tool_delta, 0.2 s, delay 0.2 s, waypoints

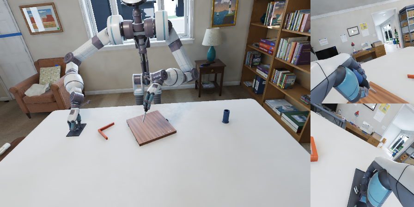R -655 757 1028, 3 99 -15, -20 -14 -97, 0, tips 24 50 132, 28 65 135, 9 54 87. L -103 580 1006, -34 87 -36, 6 40 92, 21, tips 22 -36 153, 35 -79 154, 9 -76 154. Base. Camera 760, -4 49 87, 100 9 0

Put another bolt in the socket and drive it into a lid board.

R501502486500500500500t500501499i500498499m500500497 L501500499499499500484t506468488i495521492m500509497 B500500500
